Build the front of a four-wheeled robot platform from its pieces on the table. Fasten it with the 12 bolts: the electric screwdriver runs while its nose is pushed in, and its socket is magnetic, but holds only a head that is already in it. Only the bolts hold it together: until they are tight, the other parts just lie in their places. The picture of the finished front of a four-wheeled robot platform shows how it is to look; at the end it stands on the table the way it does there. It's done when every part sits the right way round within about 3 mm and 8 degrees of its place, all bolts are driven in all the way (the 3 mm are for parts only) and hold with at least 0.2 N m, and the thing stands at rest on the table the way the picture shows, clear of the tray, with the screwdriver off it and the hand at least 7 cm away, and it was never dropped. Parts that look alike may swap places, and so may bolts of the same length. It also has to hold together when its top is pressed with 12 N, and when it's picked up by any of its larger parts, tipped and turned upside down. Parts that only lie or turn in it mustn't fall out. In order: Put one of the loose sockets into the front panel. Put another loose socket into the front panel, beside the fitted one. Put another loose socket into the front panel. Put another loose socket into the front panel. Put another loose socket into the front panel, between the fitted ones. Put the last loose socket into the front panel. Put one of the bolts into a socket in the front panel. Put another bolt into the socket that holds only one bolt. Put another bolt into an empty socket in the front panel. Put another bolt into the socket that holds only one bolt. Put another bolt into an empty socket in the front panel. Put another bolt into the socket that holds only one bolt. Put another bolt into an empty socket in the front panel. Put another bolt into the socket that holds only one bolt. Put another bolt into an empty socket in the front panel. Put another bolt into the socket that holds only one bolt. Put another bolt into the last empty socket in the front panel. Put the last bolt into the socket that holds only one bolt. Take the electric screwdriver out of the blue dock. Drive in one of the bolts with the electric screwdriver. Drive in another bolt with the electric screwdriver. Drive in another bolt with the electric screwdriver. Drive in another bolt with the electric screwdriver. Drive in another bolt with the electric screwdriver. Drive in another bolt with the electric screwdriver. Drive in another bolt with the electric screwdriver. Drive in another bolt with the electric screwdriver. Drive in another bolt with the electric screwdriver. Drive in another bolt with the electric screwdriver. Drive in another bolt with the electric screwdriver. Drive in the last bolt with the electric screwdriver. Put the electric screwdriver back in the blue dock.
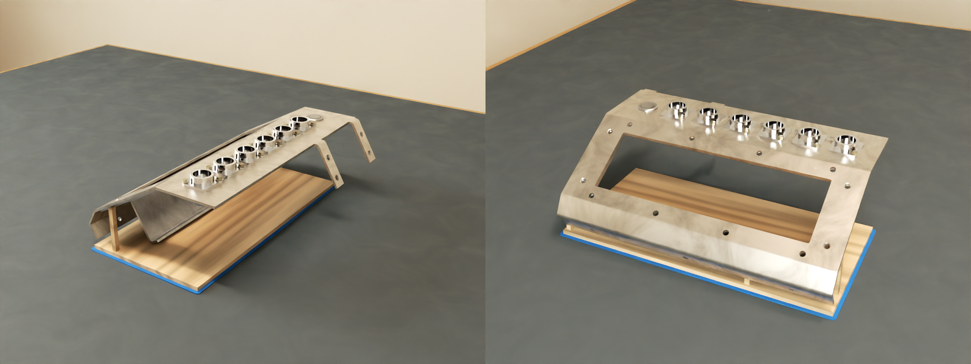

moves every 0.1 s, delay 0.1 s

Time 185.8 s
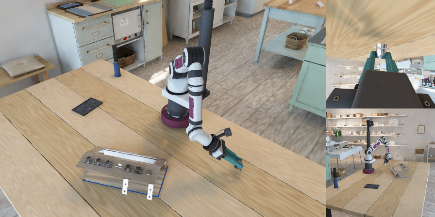C537 R575703428572570494511497599022

R492502494503501519500
R492502494503501517500
R493501495502501516500
R494501496502501515500
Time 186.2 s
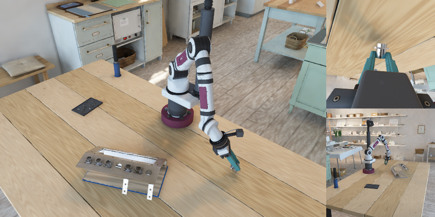C537 R572704426550586497513496599022

R495501496502501515500
R494502496502501515500
R493502495502501516500
R492502495503501517500
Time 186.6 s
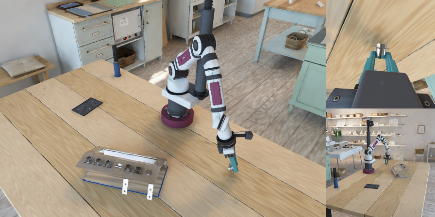C537 R570704424531595499515496599022

R491502495503502518500
R490503495503502521500
R488503494504502524500
R486503493504502527500
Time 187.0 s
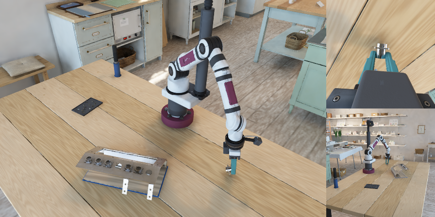C537 R566705422504600503518496598022

R486502493504502529500
R487502494504501529500
R488504495504501528500
R489507496504501523500
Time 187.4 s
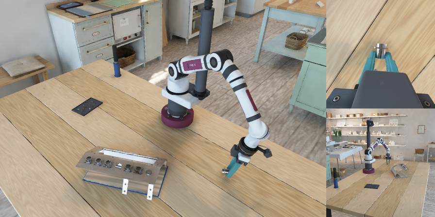C537 R560706419465593510521498598022

R492511498502501514500
R496512500501500506500
R498507501501500502500
hold
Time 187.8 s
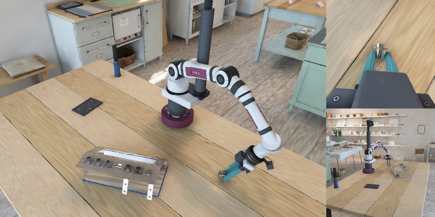C537 R558710419449585513522499598022

R500500500500500500500
hold
hold
R500501500
R500503500
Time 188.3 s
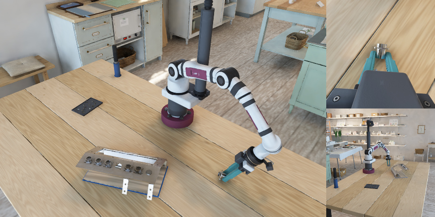C537 R558711419449585513522499597022

R500504500
R500504500
R500503500
R500500500
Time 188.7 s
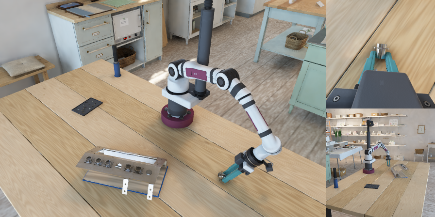C537 R558712419448585513522499597022

hold
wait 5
R500500500500500500518
hold
hold
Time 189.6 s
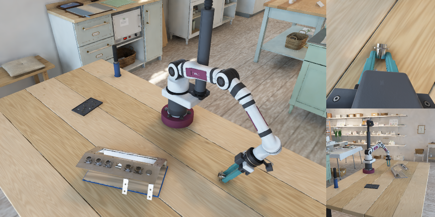C537 R558712419449585513522499597026

hold
hold
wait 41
R498494501
R494485502500500499500
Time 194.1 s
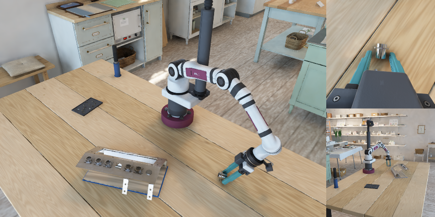C537 R557711419449585513522499597040

R493484502498500493500
R496488502496500484506
R498493501495500477500
R499494501495500474500
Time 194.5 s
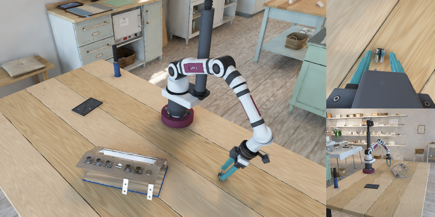C537 R555706419467594508522499598040

R499495501495500473500
R498495500494500472500
R498495499494501474500
R498495499495501477500
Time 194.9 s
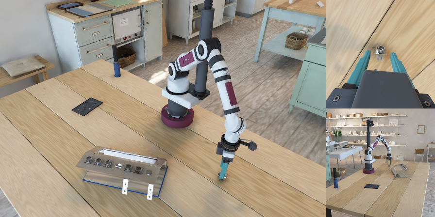C537 R555704419505600500522499598046

R498496500496500480500
R498497500496500483500
R499497501496500484500
R499497501497500485500
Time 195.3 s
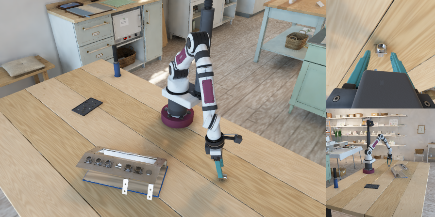C537 R554702419530595494522500598046

R498498501497500485500
R498498501497500484500
R498497501496500483500
R498496501496500483500
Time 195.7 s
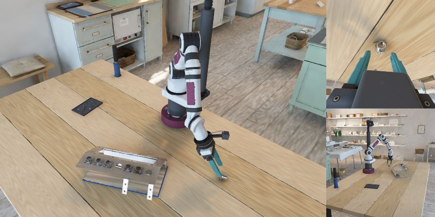C537 R553701420550586489522499597046

R497496501495500480500
R496497500494500477500
R497498500494500475500
R498500500494499474500
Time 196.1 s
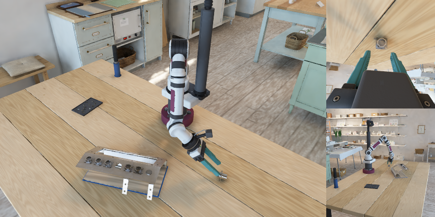C537 R551700420574565483523499597046

R499505500494500478500
R500512500496500486500
R501512500498500494500
R501506500
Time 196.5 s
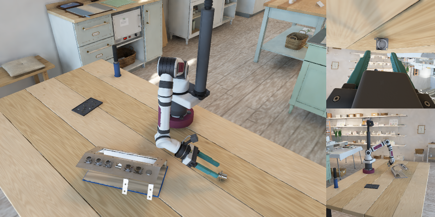C537 R551703419587546480522500597046

R501501500500500500500
hold
hold
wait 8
R500502501
